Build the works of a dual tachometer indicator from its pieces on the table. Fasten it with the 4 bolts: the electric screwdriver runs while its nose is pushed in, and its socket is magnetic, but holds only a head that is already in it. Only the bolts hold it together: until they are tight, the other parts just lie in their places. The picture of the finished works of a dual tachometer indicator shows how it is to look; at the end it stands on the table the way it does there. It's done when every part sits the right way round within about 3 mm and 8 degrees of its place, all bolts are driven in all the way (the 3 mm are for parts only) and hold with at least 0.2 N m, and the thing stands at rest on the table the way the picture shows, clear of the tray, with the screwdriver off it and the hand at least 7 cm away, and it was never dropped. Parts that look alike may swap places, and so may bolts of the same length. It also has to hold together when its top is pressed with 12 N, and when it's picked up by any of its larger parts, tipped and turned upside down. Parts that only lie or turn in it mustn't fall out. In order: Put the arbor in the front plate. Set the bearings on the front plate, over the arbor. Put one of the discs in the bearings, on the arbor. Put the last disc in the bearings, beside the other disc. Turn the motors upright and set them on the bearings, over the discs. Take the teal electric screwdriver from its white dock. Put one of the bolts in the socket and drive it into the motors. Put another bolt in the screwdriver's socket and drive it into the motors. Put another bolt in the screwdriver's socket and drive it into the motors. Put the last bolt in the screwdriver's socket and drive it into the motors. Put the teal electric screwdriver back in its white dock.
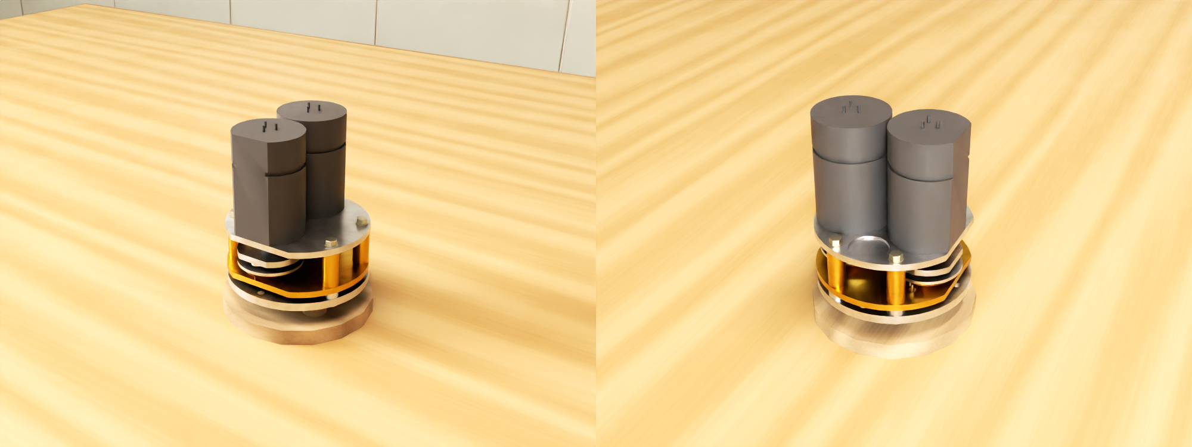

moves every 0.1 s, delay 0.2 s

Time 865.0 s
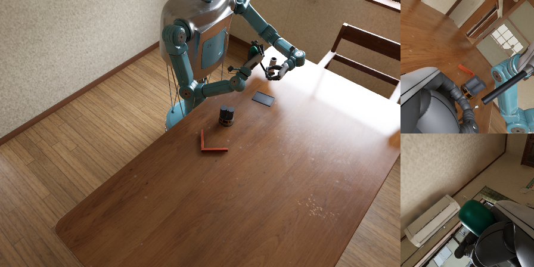C552 R569728570500453589587457477000t510552618i520535617m506540575e487793553 L589778570401509508506477597000t518459606i519447606m507455566e604773653

hold
hold
Li500502500
hold
hold
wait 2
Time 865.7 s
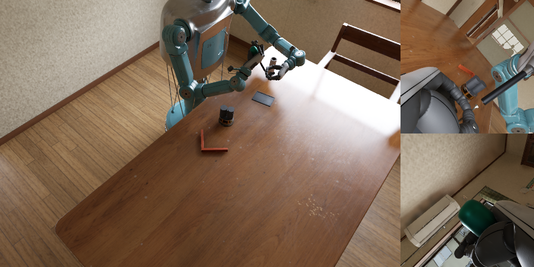C552 R569728570500454589587457477000t510552618i520535617m506540575e487793553 L589778570401509508506477597000t518459606i519447607m507455566e604773653

hold
Lt500497499
hold
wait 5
L499499500498500503500t501496497i501504497
L498497500495500509500t501494496i501506496m500500499
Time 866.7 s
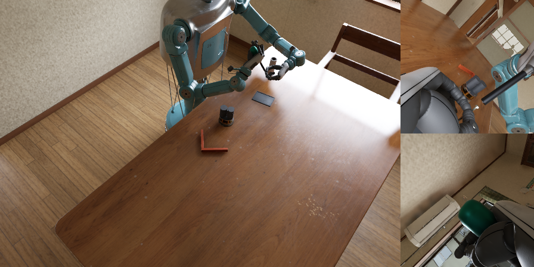C552 R569728570500454589587457477000t510552618i520535617m506540575e487793553 L589778570401509508506477597000t518459606i519447608m507455566e604773653

L498496499494500511500m500500498
L498496499i501506497
L498497499m500500498
hold
L500499500
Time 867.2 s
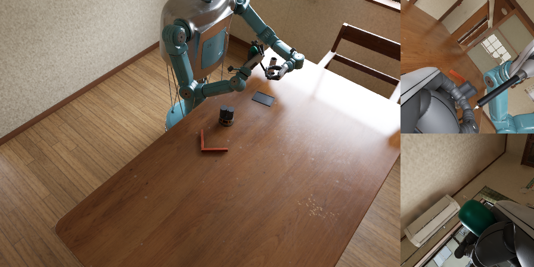C552 R569728570500453589587457477000t510552618i520535617m506540575e487793553 L588776570400499508508484598000t518459606i519447607m507455564e602775652

L499500499
hold
L498500499
L498500499
L498501499
L499500499501500498500
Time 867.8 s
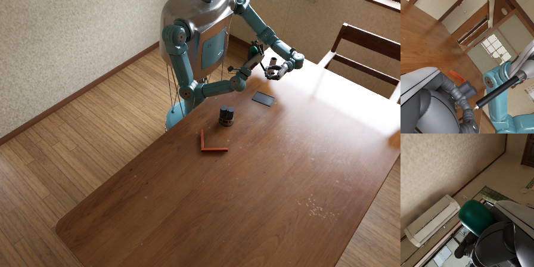C552 R569727570500454589587457477000t510552618i520535617m506540575e487793553 L587776570400499508508483598000t518459606i519447607m507455563e601775652

L499499500504500494500
L500498501505500491500
L501498501506500489500t501496498i501503498
L502498501506500489500t500497498m500500502
L503497501506500489500m500500503
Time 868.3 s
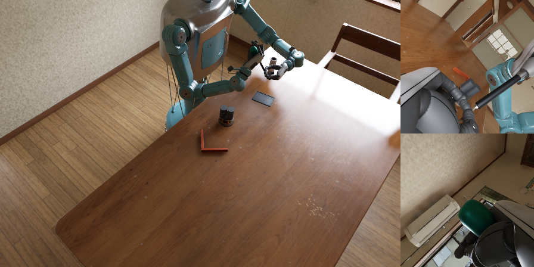C552 R569727570500454589587457477000t510552618i520535617m506540575e487793553 L587776570401508508506478597000t518459606i519447607m507455563e604773653

L502497501503497491500
L501498502498491493500t500496498m500500502
L500500502493486494500i500502500
L500500502491483494500i500502499
L500500500502504502500t501496498i500503499m500500499
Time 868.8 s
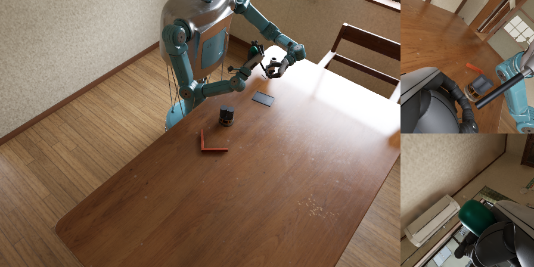C552 R569728570500454589587457477000t510552618i520535617m506540575e487793553 L588776570403523500494474596000t518458606i520448606m507456566e606772661

L500500500506511504500t501495497i501504498
Lm500500498
Lt501494497i501505498m500500498
hold
L500500499m500500498
